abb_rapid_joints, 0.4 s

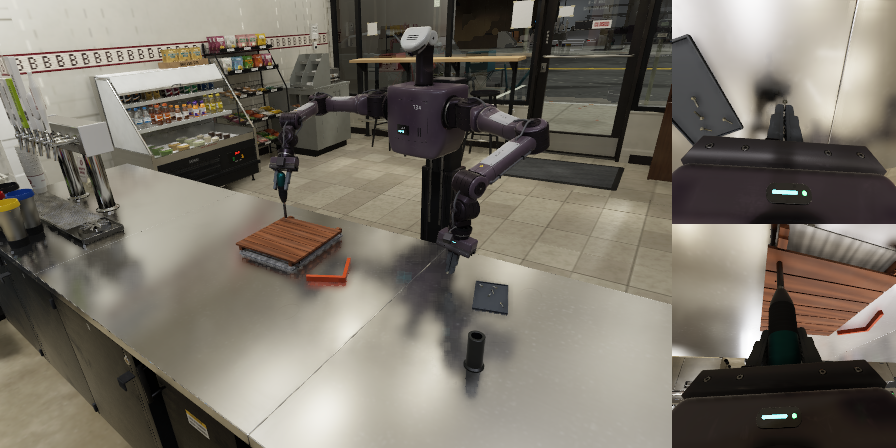R joints 90 74 -94 103 -51 0 88, 574 -308 188, 50 28 -82, -49 87 0, 36. L joints 80 72 -98 86 -66 4 -72, 472 429 51, 7 -12 -99, 7 -99 13, 2. Torso joints 704. Base. Camera 1479 1051 751, -60 -68 -42, -73 68 -6
T_ROB_R: MoveAbsJ [89.6,74.1,-93.7,102.8,-51.1,-0.4,88.4], vmax, fine, tool0;
T_ROB_R: g_MoveTo 36.3;
T_ROB_L: MoveAbsJ [79.9,72.0,-98.2,85.6,-66.2,4.2,-72.3], vmax, fine, tool0;
T_ROB_L: g_MoveTo 1.5;
Set_torso [704.0];
Set_base [0.0,0.0,0.0];

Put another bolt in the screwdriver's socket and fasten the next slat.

T_ROB_R: MoveAbsJ [89.0,74.2,-94.1,102.7,-50.1,-0.6,88.0], vmax, fine, tool0;
T_ROB_R: g_MoveTo 26.4;
T_ROB_L: MoveAbsJ [77.1,68.9,-95.4,94.3,-60.1,3.5,-72.6], vmax, fine, tool0;
T_ROB_L: g_MoveTo 0.4;
Set_base [0.1,0.1,0.0];
